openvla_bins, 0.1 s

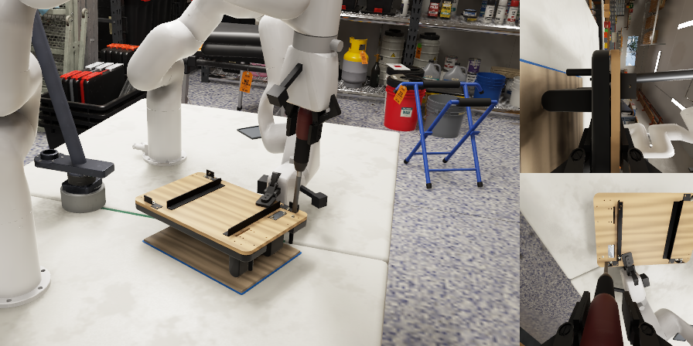R 82 -86 1012, -8 88 46, -76 -35 54, 42. L 14 72 1141, -38 38 -84, 4 -91 -42, 24. Camera 610, 5 -91 -40

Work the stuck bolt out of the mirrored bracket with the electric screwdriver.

128 128 128 127 131 130 4 128 128 128 128 128 128 1
